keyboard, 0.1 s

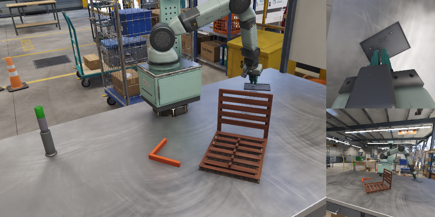R 496 610 1532, 25 89 37, 83 0 -56, 11. Camera 656, -3 44 90, 100 6 0

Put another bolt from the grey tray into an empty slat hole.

-
